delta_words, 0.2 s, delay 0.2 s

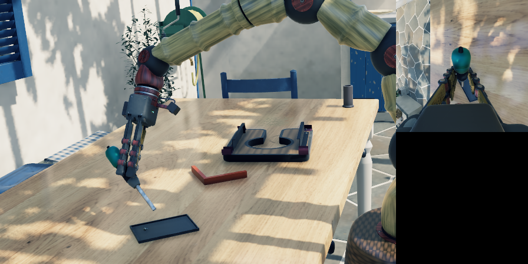R -202 450 1355, -27 87 -42, 19 48 86, 30. Base. Camera 591, -2 26 96, 100 8 0

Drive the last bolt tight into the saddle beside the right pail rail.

R right 9 up 15 near 24 tipaway 5 ccw 19 tipleft 23 close 30 B500500500
